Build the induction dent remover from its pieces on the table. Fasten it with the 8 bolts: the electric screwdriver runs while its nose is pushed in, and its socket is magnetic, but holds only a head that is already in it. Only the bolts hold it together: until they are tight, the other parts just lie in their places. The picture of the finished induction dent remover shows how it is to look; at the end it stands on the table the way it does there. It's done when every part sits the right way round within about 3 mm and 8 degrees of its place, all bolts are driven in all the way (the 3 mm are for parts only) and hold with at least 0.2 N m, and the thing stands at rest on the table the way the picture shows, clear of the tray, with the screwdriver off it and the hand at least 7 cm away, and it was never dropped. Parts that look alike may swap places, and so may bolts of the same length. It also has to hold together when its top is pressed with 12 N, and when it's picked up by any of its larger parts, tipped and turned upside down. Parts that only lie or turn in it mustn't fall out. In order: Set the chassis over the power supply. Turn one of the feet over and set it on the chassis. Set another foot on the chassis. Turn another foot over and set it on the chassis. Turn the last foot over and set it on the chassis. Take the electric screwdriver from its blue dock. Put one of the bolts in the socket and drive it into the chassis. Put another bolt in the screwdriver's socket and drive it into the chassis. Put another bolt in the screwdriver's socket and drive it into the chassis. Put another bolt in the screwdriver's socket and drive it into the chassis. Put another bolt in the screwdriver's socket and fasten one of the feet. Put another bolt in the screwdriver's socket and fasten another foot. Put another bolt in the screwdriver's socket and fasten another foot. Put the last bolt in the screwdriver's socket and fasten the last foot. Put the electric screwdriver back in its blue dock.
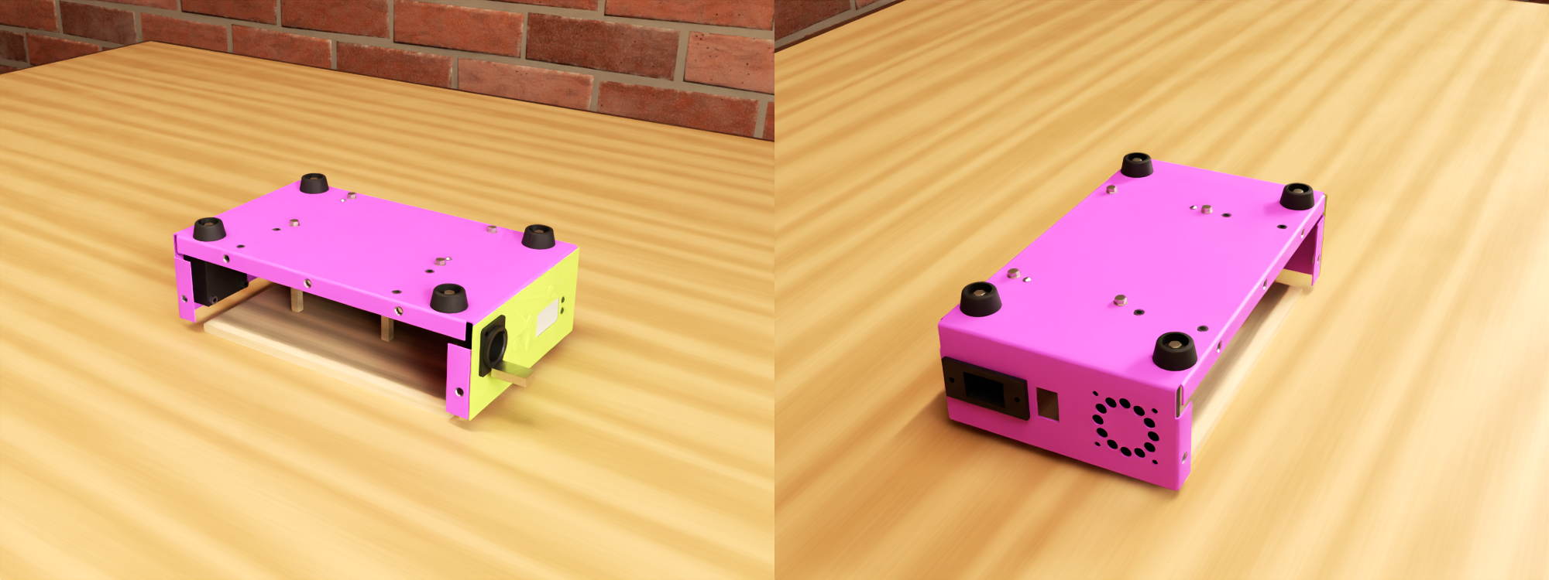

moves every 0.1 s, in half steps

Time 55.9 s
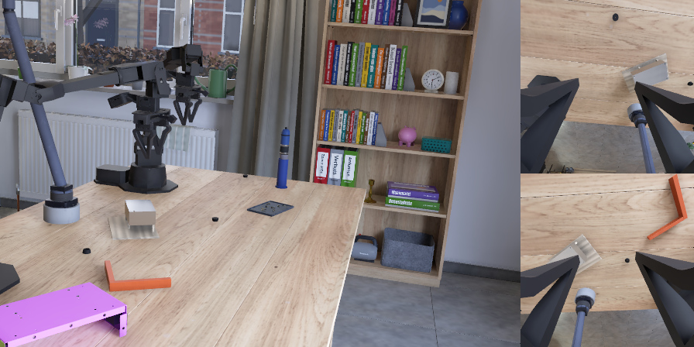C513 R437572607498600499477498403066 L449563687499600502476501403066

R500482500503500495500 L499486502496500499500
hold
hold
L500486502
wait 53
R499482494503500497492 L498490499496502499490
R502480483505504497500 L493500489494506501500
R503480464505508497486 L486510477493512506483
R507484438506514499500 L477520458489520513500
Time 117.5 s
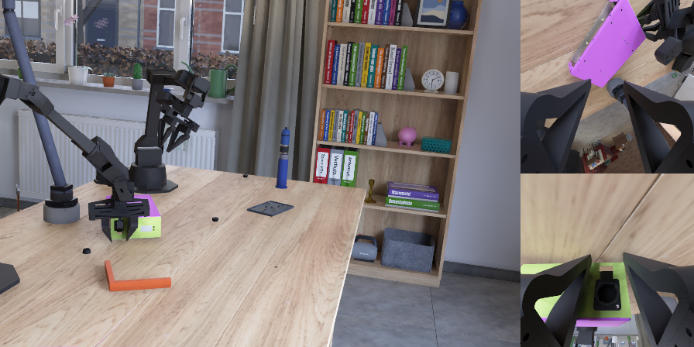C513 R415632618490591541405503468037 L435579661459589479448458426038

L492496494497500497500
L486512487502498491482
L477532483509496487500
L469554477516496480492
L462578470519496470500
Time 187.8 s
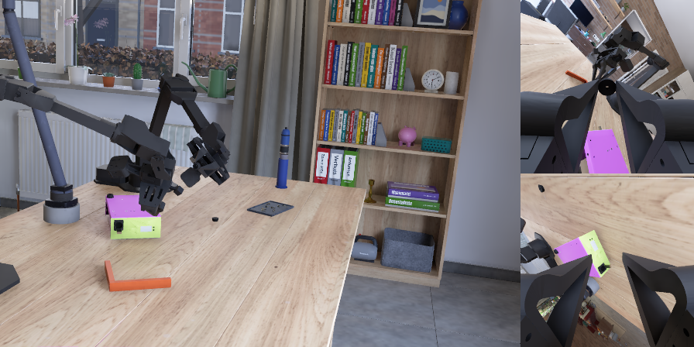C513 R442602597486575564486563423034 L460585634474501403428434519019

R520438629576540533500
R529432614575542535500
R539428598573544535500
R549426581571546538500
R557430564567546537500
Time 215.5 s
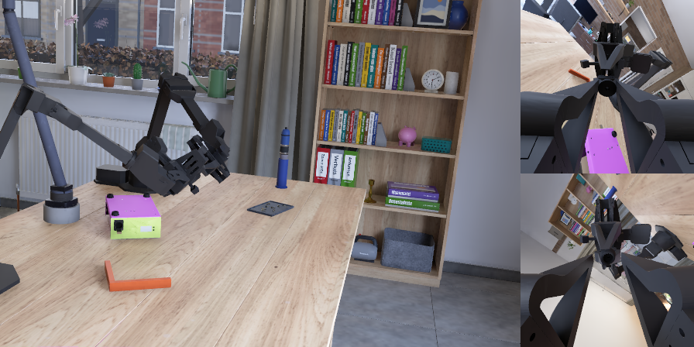C513 R462581634521497598431571517033 L461584634475505403427433516019

R505476521
R505476519
hold
hold
hold
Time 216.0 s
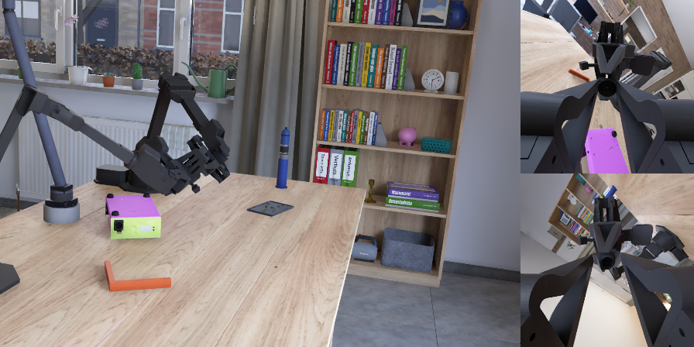C513 R462581636521497598431571517033 L461584634475505403427433516019

R503476505
hold
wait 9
R501476506503500497477
hold
hold
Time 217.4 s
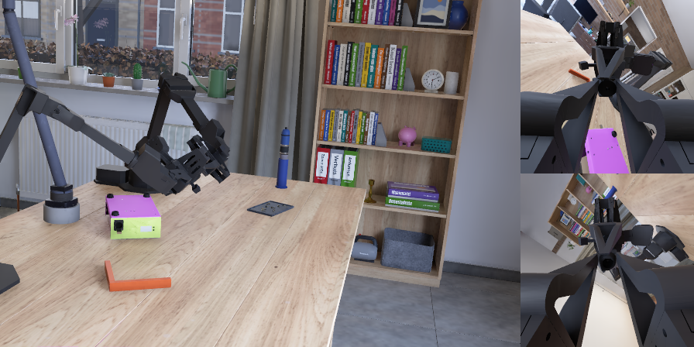C513 R463581637522498598431571517020 L461584634475505403427433516019

hold
hold
R501476504
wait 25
L503466503493500496514
L503466503493500496513
hold
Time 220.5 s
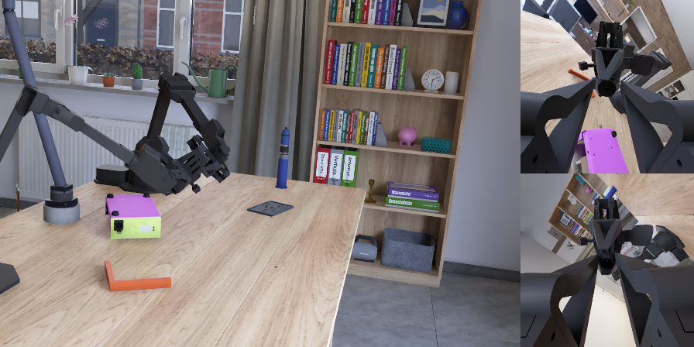C513 R463581637522498598431571517019 L461584634475505403427433516032

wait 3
R500474500 L503466505
R498468492504500493500 L505466513
R494464485 L506466523495500495504
R488464478501498489500 L510466539
R482464478498494484500 L510466557497498497507
R473462482494488475500 L511470578502498500500
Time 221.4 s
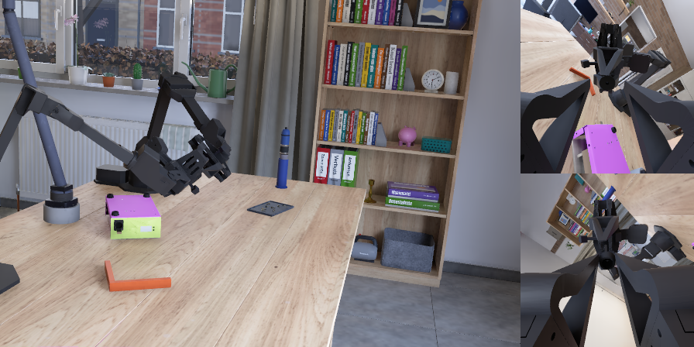C513 R462582635520498598432571515019 L461584639475505403427433515040

R458462498489480466500 L512480598510496500507
R445462518485472454500 L516490614519492501500
R432466533480464445500 L526498621527488500503
R425474546478456437500 L540506626535482500500
R420482551475450434500 L558512626540476496500
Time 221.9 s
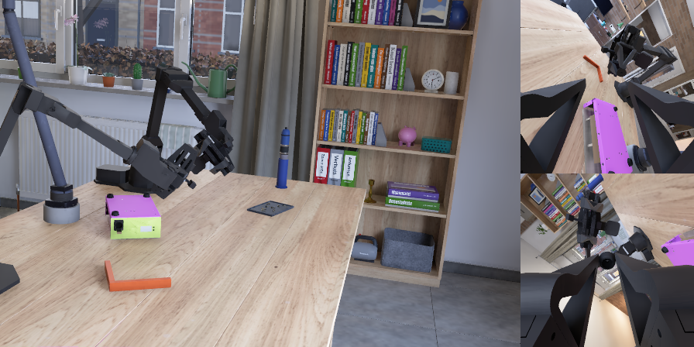C513 R452583637503509600450586494019 L465587659479520404429429500050

R420494545475448434500 L577512627542472494500
R426502535475448434500 L591508626541468490500
R431506528475446434500 L602500627540464486500
R437508520476446436500 L604494629537462484500
R443514512476444436500 L600492630537460483500
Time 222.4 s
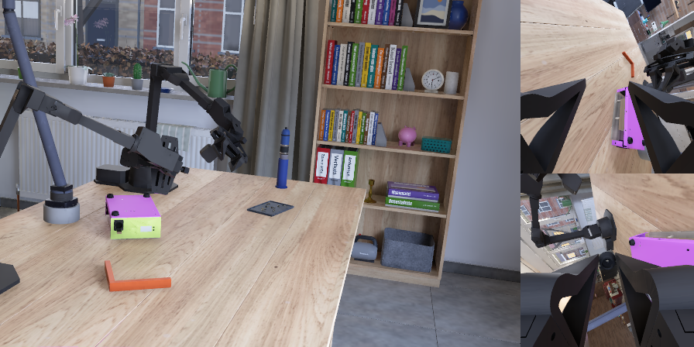C513 R438588644476532592496594466019 L482593684500548412432436464050

R450522506476444436500 L599488632535460483500
R458526498474444438500 L597482632533458484500
R466528494474444438500 L595476635533458482500
R472528488474442438500 L589466641531456482500
R482526486473442441500 L582460647530456480500
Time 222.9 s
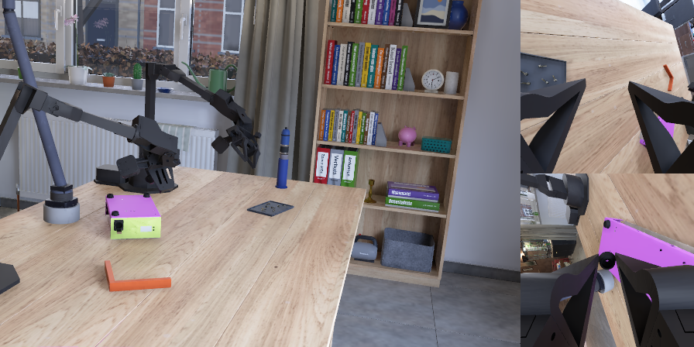C513 R429596642463560571546578458019 L499596710525568431444452432050

R491526482473442441500 L575454650530454480500
R501524479471442441500 L569450654530454478500
R509522477471442443500 L562446656528454479500
R517518475469442444500 L554444658528454479500
R525514475469442444500 L546440660527454477500
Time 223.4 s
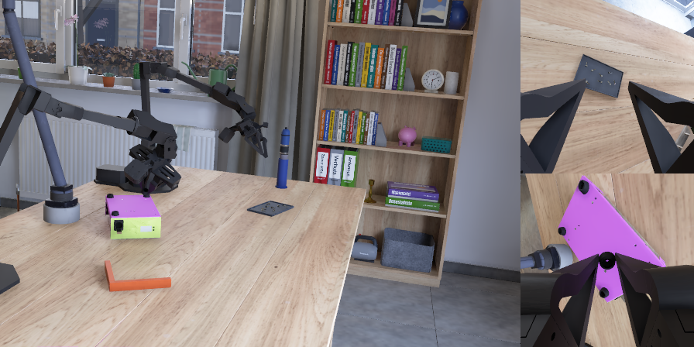C513 R428604637467585541584546472019 L510592740548577457466471410050

R531508476468442444500 L538436660527454477500
R537502476468444446500 L529430658527456475500
R540496480471448450500 L525426657527456475500
R542492485474456455500 L525422657527456475500
R537494491478464462500 L530422653525458477500
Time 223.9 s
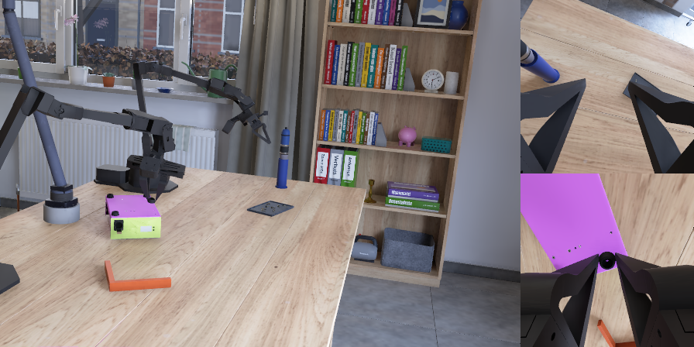C513 R434608631488599512599512500019 L515586770564576488493490401050

R526500496483474471500 L537426649524460480500
R515506500489482480500 L544432635522464480500
R508510506 L548444618518470483500
R502512508 L546452594515478486500
R498514509 L538456569512484489500
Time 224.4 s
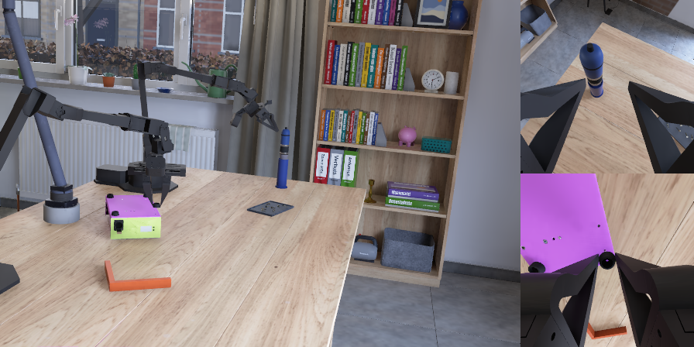C513 R437611630500600502599500511019 L521578795569571513516503401050

R498508509 L529460549508490490500
R496504507
hold
hold
R500492506
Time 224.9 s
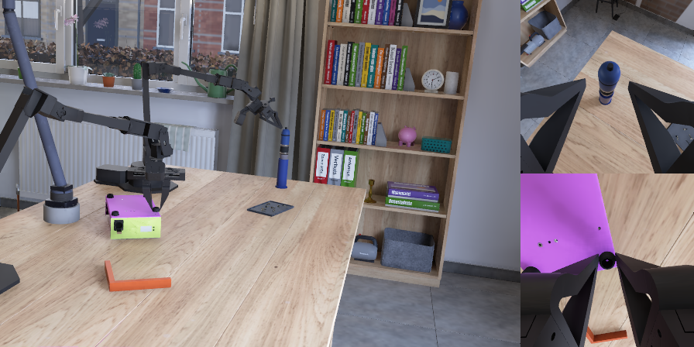C513 R437614631500600502599500511019 L524576800570569518520505402050

L508476506
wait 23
R500490506
R500492506
R498492509
R498494507
R496496507
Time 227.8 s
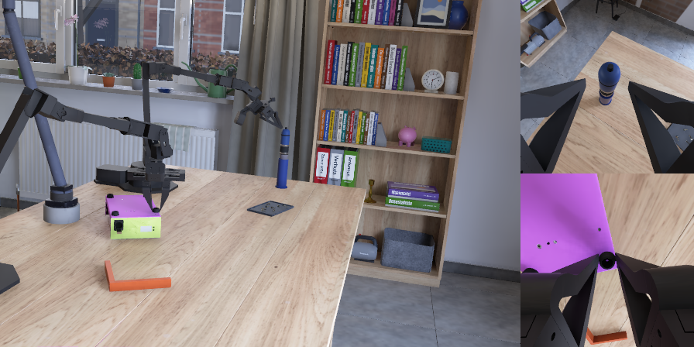C513 R437615631500600502599500512019 L524576801570569518520505402050

R496496507
R498496507
R498496507
R497496505
hold
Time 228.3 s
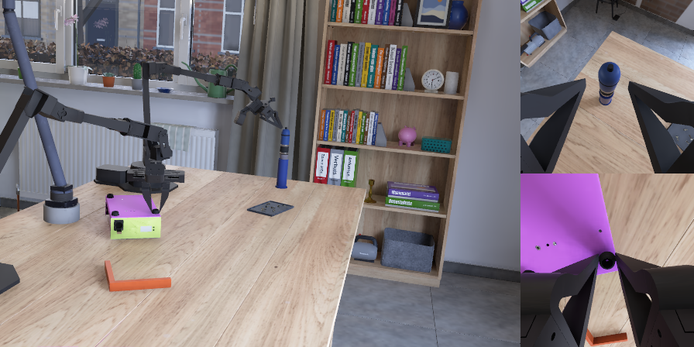C513 R437616631500600502599500512019 L524576801570569518520505402050

hold
hold
hold
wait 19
R500488506501500498515
R500488506501500498509
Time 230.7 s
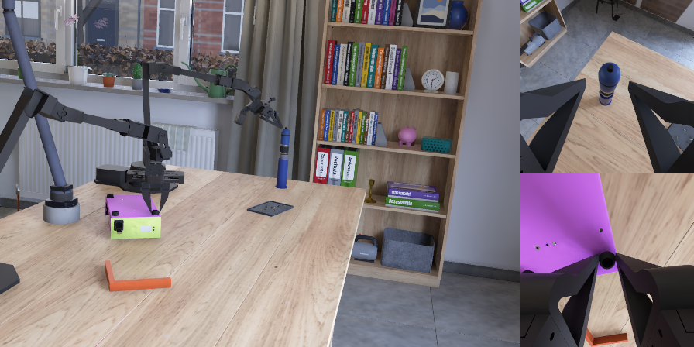C513 R436616631500600502599500512024 L524575801570569518520505402050

hold
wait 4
R502472510505500497500
R505454511509500494507
R508440516512500491500
R514428523515502486514
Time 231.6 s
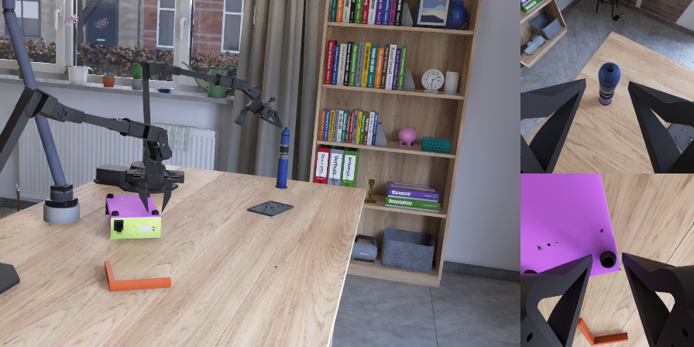C513 R436615631499600502599500512039 L524575801570569518520505402050

R520420530520506481500
R524418537527510475513
R531420552537516468500
R537418565548520461503
R543420580559528456500
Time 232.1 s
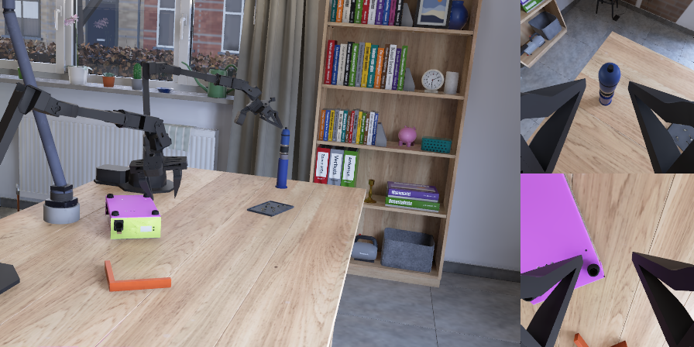C513 R442607639516597519599484500058 L524575801570569518520505402050

R546416592573534453500
R543404597585536454500
R535392592592536456500
R524374581597532459500
R513360569600528463500
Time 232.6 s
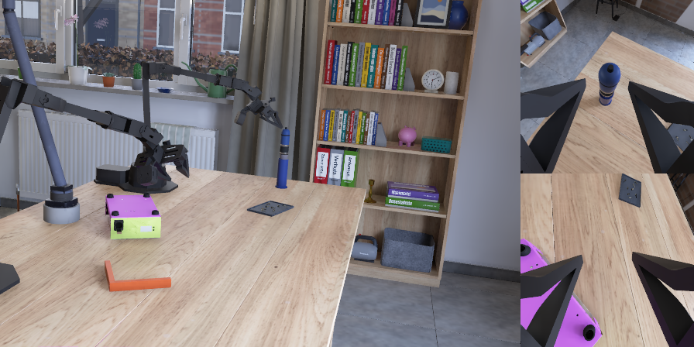C513 R450596656547568557588470462058 L524575801570569518520505402050

R502354549593516460500
R496352526582508457500
R483364504575504461500
R468376489573504471500
R449398486570500485500
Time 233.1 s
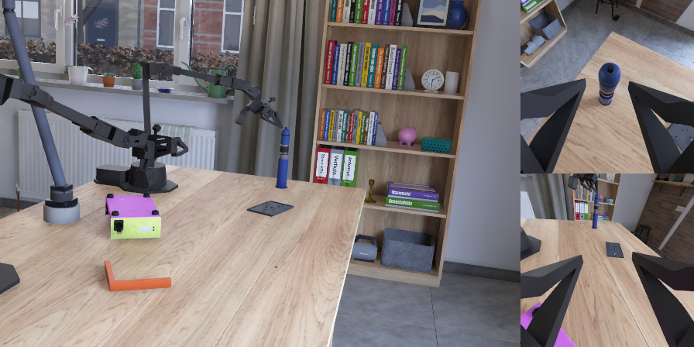C513 R449577659562521576579479442058 L524575801570569518520505402050

R441416480566498492500
R444432475559498496500
R452444473551498498500
R461462477539498499500
R471480484529496499500
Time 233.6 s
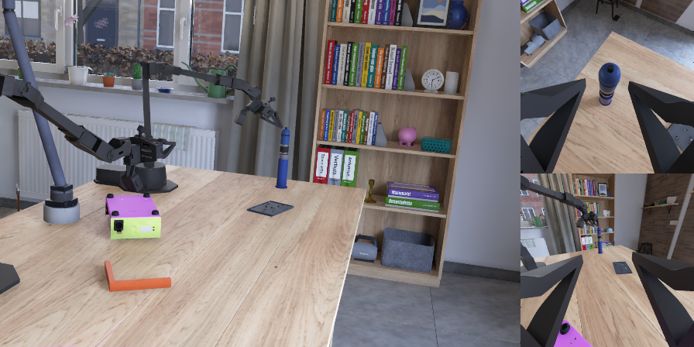C513 R440573655561497579579498439058 L524575801570569518520505402050

R479484491
hold
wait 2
R494482501
R494482501506500499500
hold
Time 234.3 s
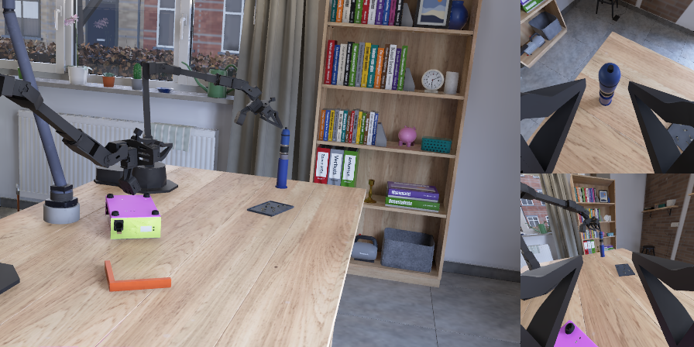C513 R439573654560494580580501440058 L524575801570569518520505402050

hold
hold
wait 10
L507480504
L515482500
L521488501502500493500
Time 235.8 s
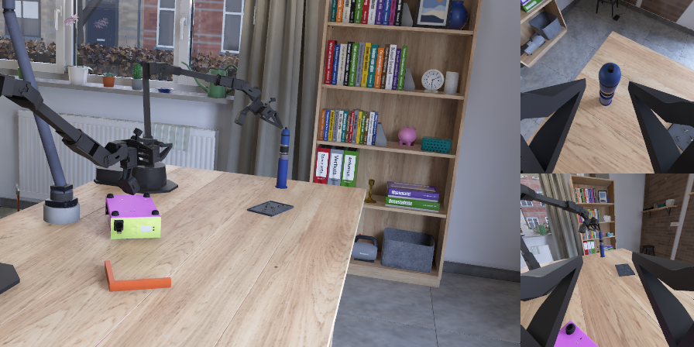C513 R439573654561493579580502439058 L525576801570569518521505402050

L529494501
L537502499
L544510501
L546514501502502493500
L546512503
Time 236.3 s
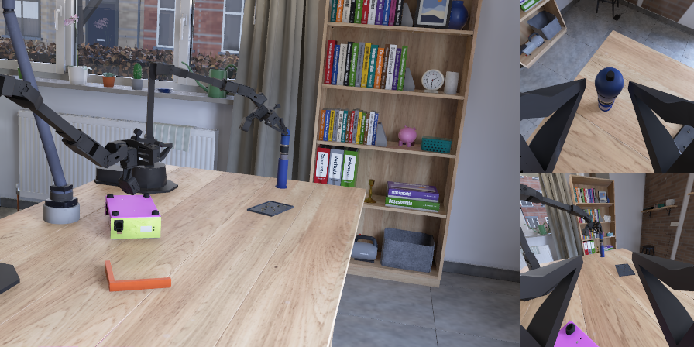C513 R439573654561493579580502439058 L530582802570569518520506402050

L542506502
L535498500
L527488500
hold
L514476499
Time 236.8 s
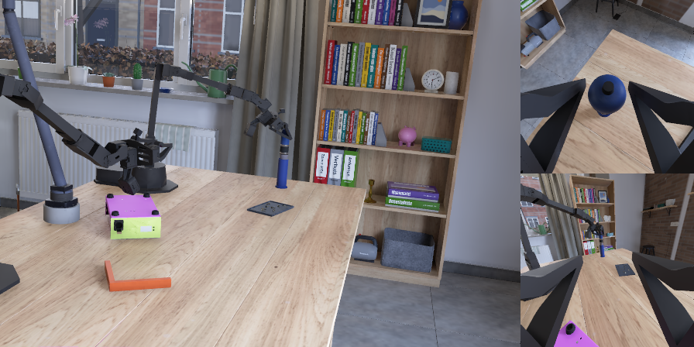C513 R439573654561493579580502439058 L534586802570569518520506402050

hold
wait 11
L510476498500500494460
L510476498500500494460
L510476498500500494460
L510476498502502493463
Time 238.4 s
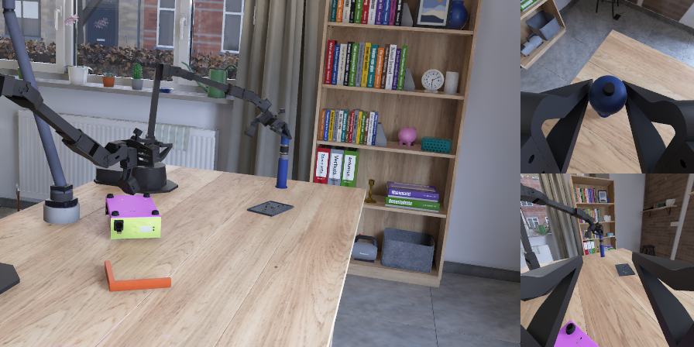C513 R439573654561493579580502439058 L534586802570569518520506402034

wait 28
L508470500
L507462504502500491500
L506448507502498491500
L506430509501498489500
L506408509
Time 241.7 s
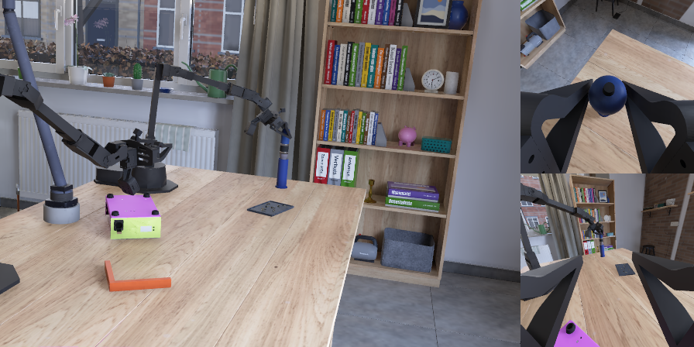C513 R439573654561494579580502439058 L534585802569570518520506402034

L506386509
L504364507
L500346506
L496340507
L498348507503500487500
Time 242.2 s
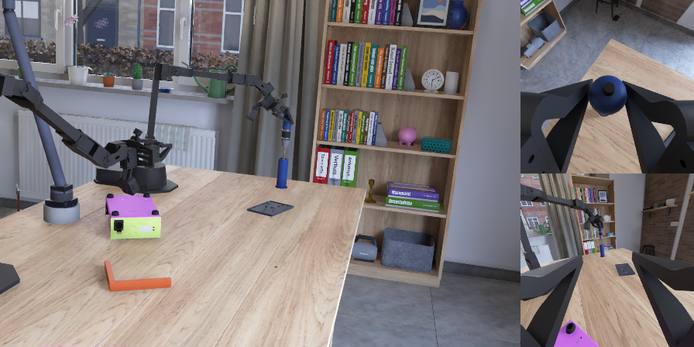C513 R439573654561494579580502439058 L535570803569570518520505402034

L498356500501500489500
L500360484501504489500
L501370463501508489500
L506388435501514489500
L507408405501520489500
